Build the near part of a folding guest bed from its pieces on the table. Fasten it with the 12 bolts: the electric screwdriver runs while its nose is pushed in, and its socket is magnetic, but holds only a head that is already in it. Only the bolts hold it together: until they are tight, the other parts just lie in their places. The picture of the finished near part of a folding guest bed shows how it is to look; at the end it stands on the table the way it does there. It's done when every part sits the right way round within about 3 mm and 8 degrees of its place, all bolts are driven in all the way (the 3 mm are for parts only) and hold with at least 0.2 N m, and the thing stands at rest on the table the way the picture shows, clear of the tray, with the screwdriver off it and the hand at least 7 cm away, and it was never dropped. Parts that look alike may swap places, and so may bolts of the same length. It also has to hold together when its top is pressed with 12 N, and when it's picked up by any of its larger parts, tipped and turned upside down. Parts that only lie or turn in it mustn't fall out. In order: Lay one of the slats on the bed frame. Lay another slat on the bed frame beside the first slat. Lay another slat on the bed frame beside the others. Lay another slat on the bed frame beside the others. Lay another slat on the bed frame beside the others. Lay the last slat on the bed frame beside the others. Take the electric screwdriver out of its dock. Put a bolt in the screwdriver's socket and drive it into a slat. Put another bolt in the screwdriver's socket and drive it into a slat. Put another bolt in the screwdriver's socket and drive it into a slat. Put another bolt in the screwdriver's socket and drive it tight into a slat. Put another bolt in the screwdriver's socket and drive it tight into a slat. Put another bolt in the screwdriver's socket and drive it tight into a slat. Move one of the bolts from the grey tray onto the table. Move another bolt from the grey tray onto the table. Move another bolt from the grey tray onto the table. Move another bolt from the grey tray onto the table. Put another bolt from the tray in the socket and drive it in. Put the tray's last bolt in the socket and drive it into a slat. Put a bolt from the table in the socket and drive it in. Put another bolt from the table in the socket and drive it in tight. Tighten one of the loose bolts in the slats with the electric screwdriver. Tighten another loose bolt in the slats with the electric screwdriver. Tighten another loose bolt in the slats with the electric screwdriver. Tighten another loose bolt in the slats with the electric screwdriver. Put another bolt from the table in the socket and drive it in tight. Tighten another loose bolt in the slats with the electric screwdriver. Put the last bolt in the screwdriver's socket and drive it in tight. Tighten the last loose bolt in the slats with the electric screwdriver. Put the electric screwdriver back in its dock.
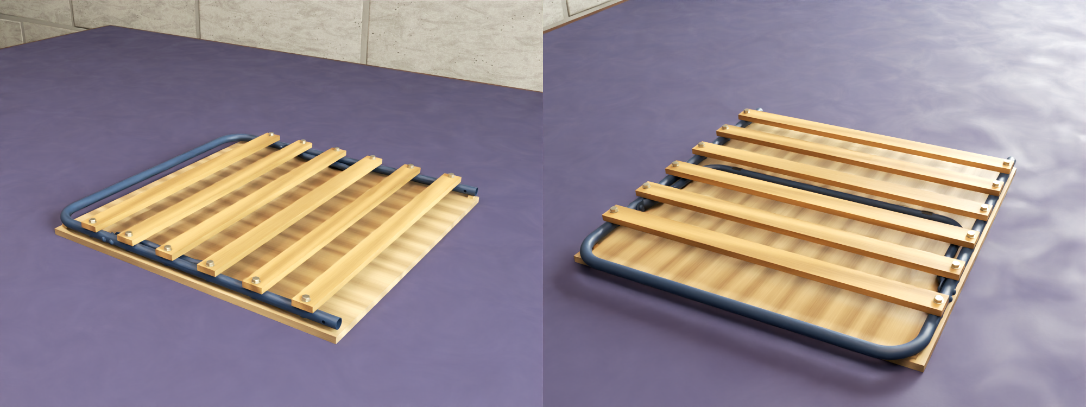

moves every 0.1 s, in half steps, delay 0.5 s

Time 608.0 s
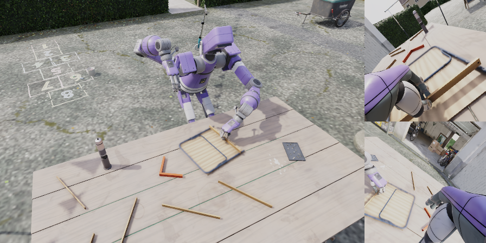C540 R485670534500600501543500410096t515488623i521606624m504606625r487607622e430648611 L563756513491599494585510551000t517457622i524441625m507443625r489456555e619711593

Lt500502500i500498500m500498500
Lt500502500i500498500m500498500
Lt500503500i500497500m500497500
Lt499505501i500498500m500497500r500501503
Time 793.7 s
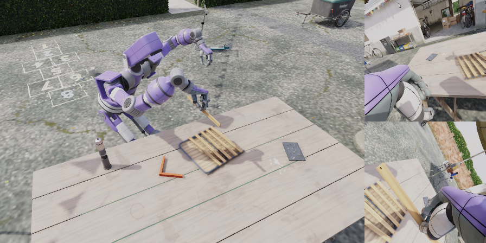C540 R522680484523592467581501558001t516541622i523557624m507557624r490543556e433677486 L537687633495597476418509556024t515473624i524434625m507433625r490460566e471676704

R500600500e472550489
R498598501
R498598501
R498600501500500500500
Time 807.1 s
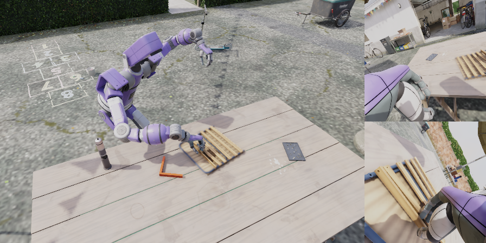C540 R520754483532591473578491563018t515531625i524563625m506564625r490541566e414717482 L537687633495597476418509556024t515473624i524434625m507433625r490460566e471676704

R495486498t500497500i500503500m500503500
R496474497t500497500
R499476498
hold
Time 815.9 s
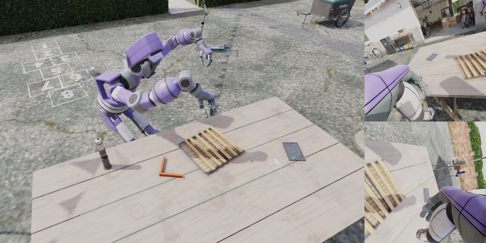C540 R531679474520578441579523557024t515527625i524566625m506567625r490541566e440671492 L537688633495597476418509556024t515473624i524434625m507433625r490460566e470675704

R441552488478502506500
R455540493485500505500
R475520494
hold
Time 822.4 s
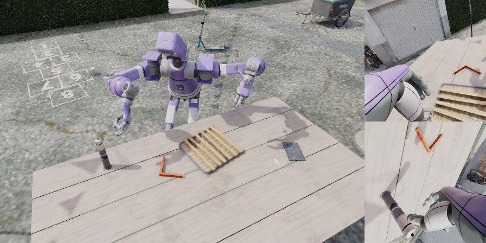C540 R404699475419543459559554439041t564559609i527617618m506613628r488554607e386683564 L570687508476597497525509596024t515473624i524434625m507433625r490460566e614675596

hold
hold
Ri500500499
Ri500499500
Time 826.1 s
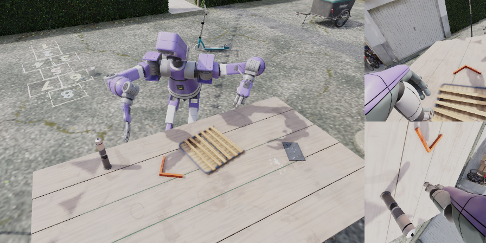C540 R404700475419543459559554439030t555604574i527643597m504654602r482644598e386683564 L570687508476597497525509596024t515473624i524434625m507433625r490460566e614675596

R472558493
R483534497
R495512498498502501500
hold
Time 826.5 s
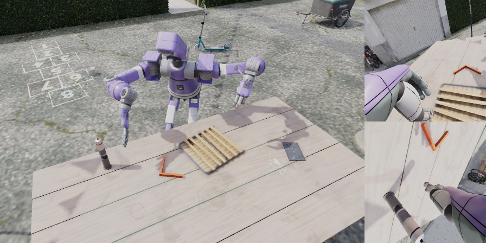C540 R398712474419543459559554439030t555604574i527643597m504654602r482644598e384689566 L570687508476597497525509596024t515473624i524434625m507433625r490460566e614675596

R502500499500500500500
hold
R498498501
hold
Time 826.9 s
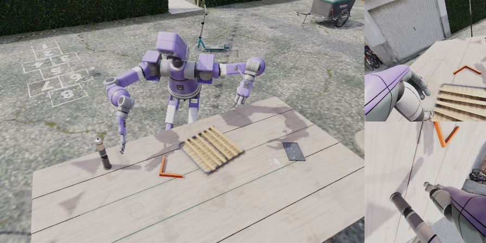C540 R395720473419542460558553439030t555604574i527643597m504654602r482644598e383693568 L570687508476597497525509596024t515473624i524434625m507433625r490460566e614675596

hold
hold
hold
hold
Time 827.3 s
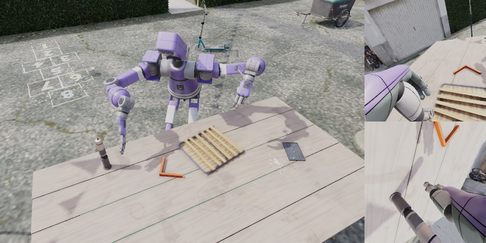C540 R395720473419542460558553439030t555604574i527643597m504654602r482644598e383693568 L570687508476597497525509596024t515473624i524434625m507433625r490460566e614675596

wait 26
R496500497
R480502490
R459502480
R442502470
R433500466
R437498466e506488493
R450498473
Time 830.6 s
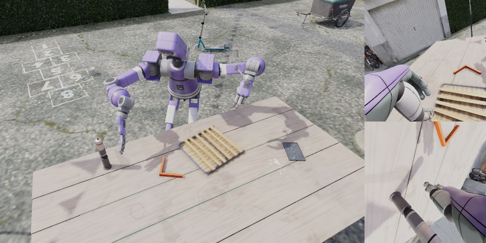C540 R393720472419542460558553439030t555604574i527643597m504654602r482644598e383693568 L570687508476597497525509596024t515473624i524434625m507433625r490460566e614675596

R462500480
R472502487
R481500489
R487498491
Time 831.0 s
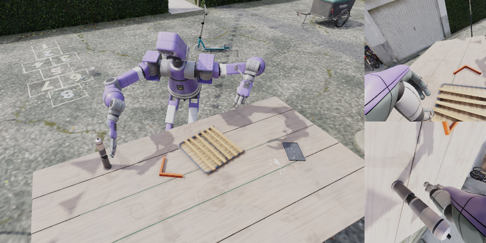C540 R380720465419542460558554439030t555604574i527643597m504654602r482644598e383692567 L570687508476597497525509596024t515473624i524434625m507433625r490460566e614675596

R494498496
hold
R498500501
hold
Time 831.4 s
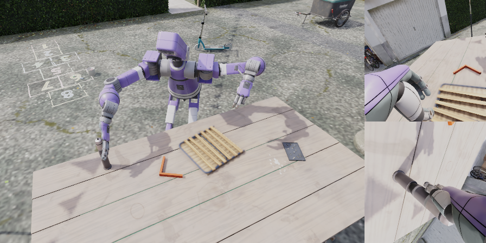C540 R373720462419542460558554439030t555604574i527643597m504654602r482644598e384691566 L570687508476597497525509596024t515473624i524434625m507433625r490460566e614675596

hold
Rt501500500i500497504m500499501
Rt503498501i498480514m500488510r501496504
Rt503498502i497457515m500463518r502477514
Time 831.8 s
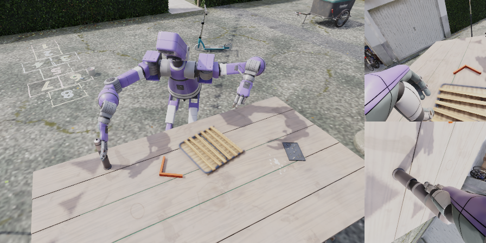C540 R373720461419542460558553439029t555604574i527643597m504654602r482644598e385691565 L570687508476597497525509596024t515473624i524434625m507433625r490460566e614675596

Rt505495503i497448504m500443511r504452515
Rt505495504i498460494m500448498r503449505
Rt505496503i499480493r502462495
Rt502497502i500490496
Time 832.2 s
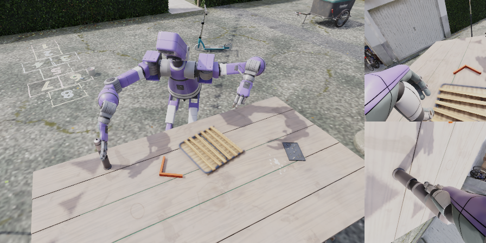C540 R373720461419542460558553439025t557604574i526637603m504650605r482644599e385691566 L570687508476597497525509596024t515473624i524434625m507433625r490460566e614675596

Rt503496502i500492497m500497498r501492496
Rt503495504i500492497r500497497
Rt501496505i500492497
Rt500498504i500492495m500493495r500493495
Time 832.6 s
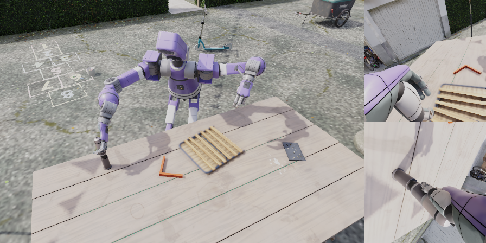C540 R373720461419543460558553439000t563599577i523586607m504587613r486587610e385691565 L570688508476597497525509596024t515473624i524434625m507433625r490460566e614675596

R495500503501498502500t499499503m500492495
Ri500493496m500493496r501494496
Rm500494497r501495497
hold
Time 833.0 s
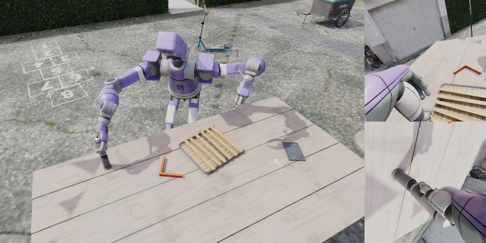C540 R373720461419543460559553439000t565597577i523582605m504585611r487579606e385691565 L570688508476597497525509596024t515473624i524434625m507433625r490460566e614675596

Rm500496497r500496498
Ri501494497m500495497r500496497
R494498501i500493497m500495497r500496497
Ri500492496m500494496r500495496
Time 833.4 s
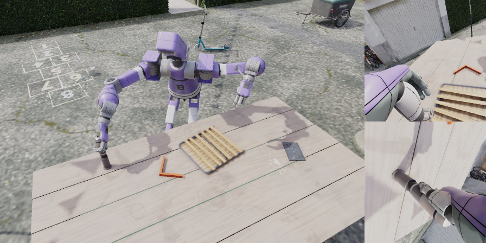C540 R373720461420544460559553439000t565597577i522579603m504575606r487571600e385691565 L570688508476597497525509596024t515473624i524434625m507433625r490460566e614675596

Ri500491495m500494495r500495496
Ri500491495m500494495r500495495
Ri500491496m500494494r500495495
R495500503i500492495m500495495r500496496
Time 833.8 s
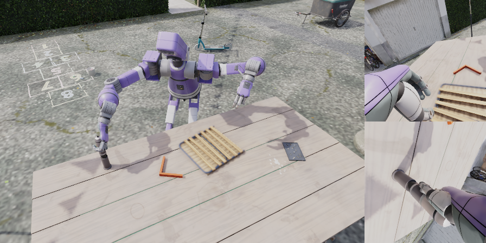C540 R373720461420544460559553440000t565597577i523578603m505569602r488565597e385691565 L570688508476597497525509596024t515473624i524434625m507433625r490460566e614675596

Rm500496496r500497497
Rt498499503m501497496r500497496
Rm501497495
R494500501498500501500m500497495r500497496
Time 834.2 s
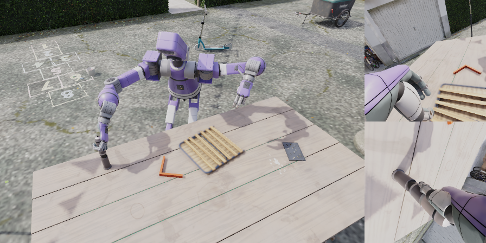C540 R373720461420544460559553440000t566597577i522574601m504562595r488559591e385691565 L570688508476597497525509596024t515473624i524434625m507433625r490460566e614675596

R496502500497502499500m500497495r500498496
R498502496496504497500i500495497m500497495r500498496
R500502496496504497500i500495497m500497495r500498496
R499502494496502495500i500495497m500497495r500498496
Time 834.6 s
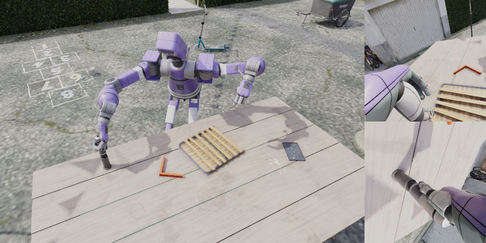C540 R373720461420544460559553440000t567597577i522572600m505557590r487555586e385691565 L570688508476597497525509596024t515473624i524434625m507433625r490460566e614675596

R499502494495502494500i500495497r500498496
R501502493494504492500i500495497m500498495r500498496
R503502492494504492500i500495497m500498495r500499496
R505500491494504492500i500495497m500498495r500499496
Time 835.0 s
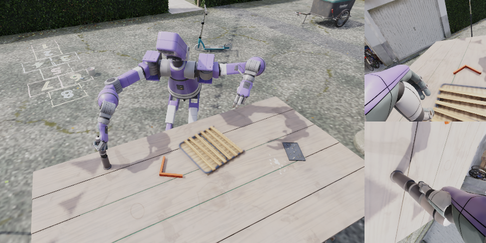C540 R374721460421547461560551438000t568596577i522570599m505555586r488552581e386691564 L570688508476597497525509596024t515473624i524434625m507433625r490460566e614675596

R506500493494504492500i500495496m500498495r500499496
R506498490493504490500i500495496m500498495r500499496
R505498491493504490500i500495496m500498495r500499496
R505500491494504492500m500498495r500499497
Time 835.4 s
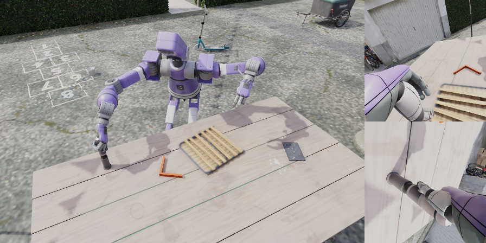C540 R374722459423551462561546436000t570594578i522566598m505553585r488550576e387692563 L570687508476597497525509596024t515473624i524434625m507433625r490460566e614675596

R504500494496504491500i500496496m500498495r500500497
R504500494497502493500i500496496r500500497
Ri500496496m500498495r500500497
Ri500496496m500499494r500500497
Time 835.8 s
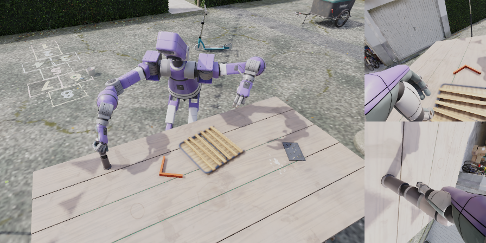C540 R375722457425555463562540433000t569594579i522561597m505550583r488549570e388692563 L570687508476597497525509596024t515473624i524434625m507433625r490460566e614675596

Ri500496496m500499494r500500497
Ri500496495m500499494r500500497
Ri500496495m500499494r500500497
R500492500m500499494r500500497
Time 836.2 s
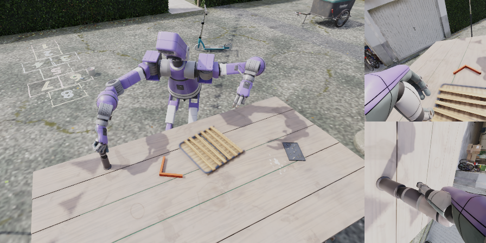C540 R375723456427557463563536431000t569594579i522557596m505548582r488548567e388693562 L570687508476597497525509596024t515473624i524434625m507433625r490460566e614675596

R500480500i499496495m500499494r500500497
R500464500499502498500m500499494r500500497
R500452500i500496495r500500497
R500444500i501496495m500499494
